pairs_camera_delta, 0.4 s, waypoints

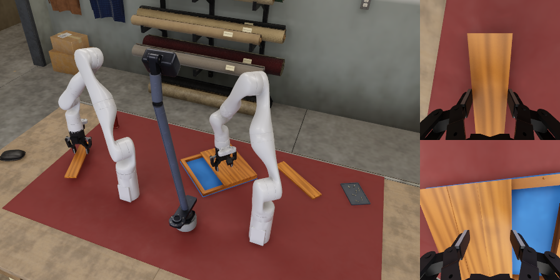R 72 134 1889, 8 77 63, -93 28 -22, 70. L -702 55 1998, -2 81 59, 100 2 1, 59. Camera 2074, 1 -80 -60

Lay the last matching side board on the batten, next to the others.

R: position x=+61 y=-8 z=-10 rotation rx=+0.5 ry=+21.1 rz=+16.5 grip=-3 | L: position x=+63 y=-13 z=-28 rotation rx=-8.5 ry=+10.4 rz=+8.2 grip=-4
